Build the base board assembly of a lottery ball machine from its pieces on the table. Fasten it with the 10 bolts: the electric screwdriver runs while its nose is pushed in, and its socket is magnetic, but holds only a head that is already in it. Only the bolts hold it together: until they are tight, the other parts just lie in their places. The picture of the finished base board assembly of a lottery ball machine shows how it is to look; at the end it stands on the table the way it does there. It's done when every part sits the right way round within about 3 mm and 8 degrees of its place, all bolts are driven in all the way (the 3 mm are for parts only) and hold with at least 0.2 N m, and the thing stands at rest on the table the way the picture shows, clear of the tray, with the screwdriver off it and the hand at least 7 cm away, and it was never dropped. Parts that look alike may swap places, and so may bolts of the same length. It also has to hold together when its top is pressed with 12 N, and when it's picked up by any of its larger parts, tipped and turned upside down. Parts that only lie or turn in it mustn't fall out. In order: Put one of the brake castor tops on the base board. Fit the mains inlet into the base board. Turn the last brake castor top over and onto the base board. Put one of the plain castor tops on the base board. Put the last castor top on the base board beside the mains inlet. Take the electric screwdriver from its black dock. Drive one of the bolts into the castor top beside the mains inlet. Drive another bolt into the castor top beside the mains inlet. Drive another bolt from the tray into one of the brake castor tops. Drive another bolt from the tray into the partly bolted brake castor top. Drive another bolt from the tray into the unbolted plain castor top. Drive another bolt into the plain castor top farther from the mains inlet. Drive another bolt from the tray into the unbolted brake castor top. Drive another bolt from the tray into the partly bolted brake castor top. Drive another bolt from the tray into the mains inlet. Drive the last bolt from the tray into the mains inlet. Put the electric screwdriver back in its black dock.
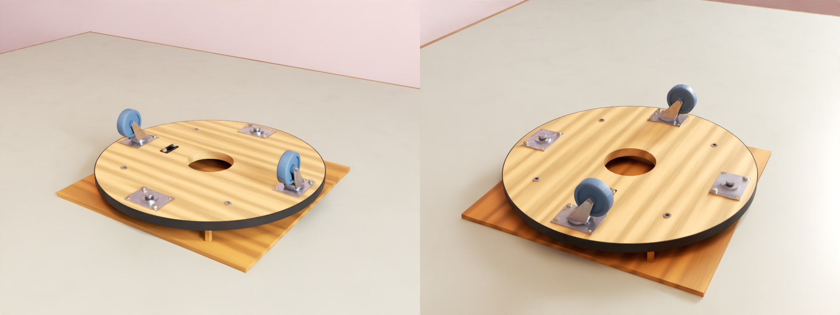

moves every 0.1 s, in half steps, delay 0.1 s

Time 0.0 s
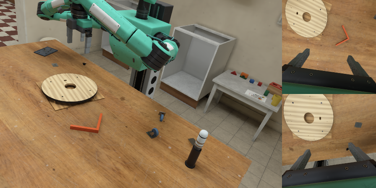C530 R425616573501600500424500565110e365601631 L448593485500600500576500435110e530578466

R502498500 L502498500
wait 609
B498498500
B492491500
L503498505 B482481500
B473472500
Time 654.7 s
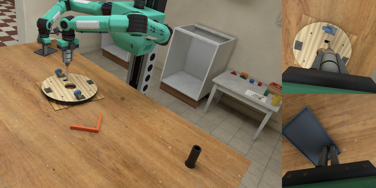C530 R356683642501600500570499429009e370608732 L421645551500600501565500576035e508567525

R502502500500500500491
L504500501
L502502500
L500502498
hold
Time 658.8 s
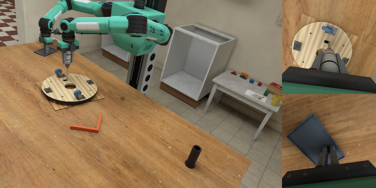C530 R357683646500600500570500429009e372607736 L421647551500600500565500576035e508568525

hold
hold
L504508501
hold
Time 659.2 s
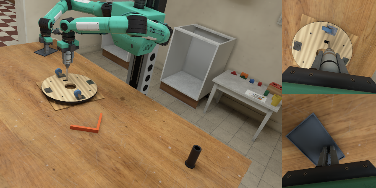C530 R357683646500600500570500429009e372607736 L421647551500600500565500576035e508568525

hold
hold
hold
hold
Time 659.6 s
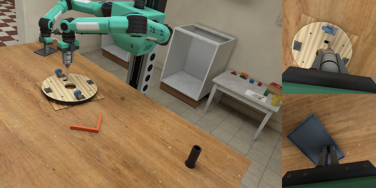C530 R357683646500600500570500429009e372607736 L421647551499600500565500576035e508568525

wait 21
R504502499498500498503
R504502499498500498503 L502500498
R502502500500500500496 L504488499
L507470504502498502500
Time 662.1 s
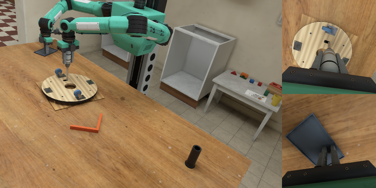C530 R357683646501600499570499428005e372607736 L421646550500600501565500576035e508568525

L514450509505492505500
L526442522512482511500e543474489
R504502499500498500495 L540448535521470519500
L552456546528460524500
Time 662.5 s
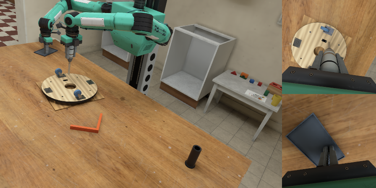C530 R357683646500600500570500429002e372607736 L424637554493600506557499582035e514564524

L559466551535454526500
L558474555538456522500
L556480555539460519500e589514478
L546490551532468515500
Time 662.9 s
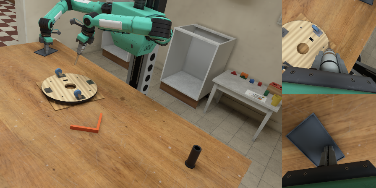C530 R357683646500600500570500429002e372607736 L436631565471592525529484594035e535564516

L535500546524476511500
L518510532517486506500
L503516517
L496514507
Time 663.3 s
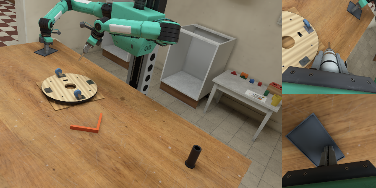C530 R357683646500600500570500429002e372607736 L442632573460585534516470594035e546567514

hold
hold
hold
hold
hold
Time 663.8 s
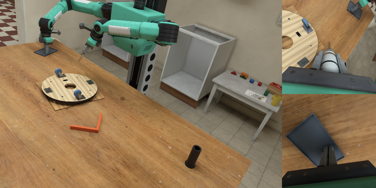C530 R357683646500600500570500429002e372607736 L441633574460585534516470594035e544567514

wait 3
R504494499
R504480499
R512466492498496498500
R529456478497488495500
R550456458491476492500e488496479
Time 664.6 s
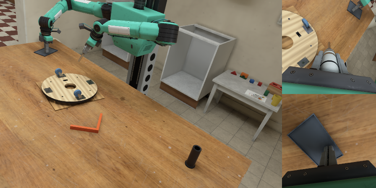C530 R358679646501600499571499430002e372607737 L441633574460585534516470594035e544567514

R568462439486460489500
R578472431481448486500
R585478428473440482500
R587480427469436483500
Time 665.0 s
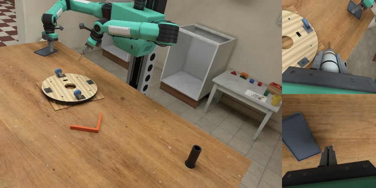C530 R372672633511599491587487453002e369607731 L441633574460585534516470594035e545568514

R588480425464434486500
R585482428461436490500
R583484430457436491500
R583486430454438494500
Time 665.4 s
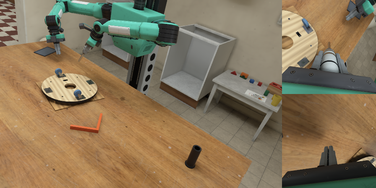C530 R390668617528593476596472505002e366610723 L441633574460585534516470594035e545568514

R587486429452440496500e491526455
R587486429451444498500
R584488430453452500500
R577492435459462501500
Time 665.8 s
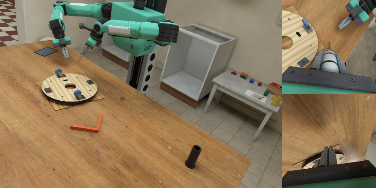C530 R408665602545581462581480555002e364616714 L441633574460585534516470594035e544567514

R565494442469472504500
R550498456479482502500
R535506471487490501500
R519510486494496501500
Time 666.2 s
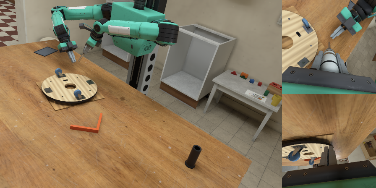C530 R422664589554572455567497575002e364624702 L441633574460585534516470594035e544567514

hold
hold
hold
R502498500
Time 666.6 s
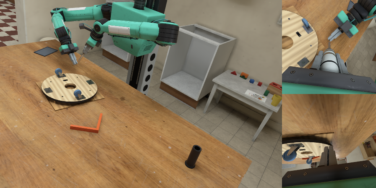C530 R424665587554570454565499576002e364625701 L441633574460585534516470594035e544567514

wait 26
L500500502502500502500
L495508503
L491516506501498504500
L488520510503498505500
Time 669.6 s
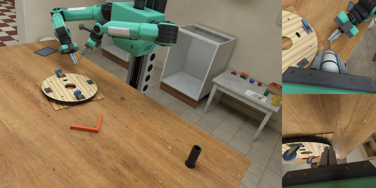C530 R424665587554571454565499576002e364625700 L440635574459584535517469594035e544568514

L492518509
R502496500 L494512507502500502500
L499504506
L501498504
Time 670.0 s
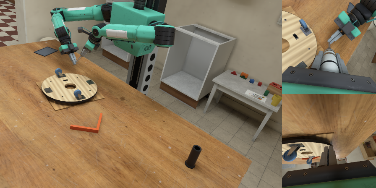C530 R424665587554571454565499576002e364625700 L438638576457583536517468593035e541571513

R504496501498500500500
L500500500
L502502498
L506502501
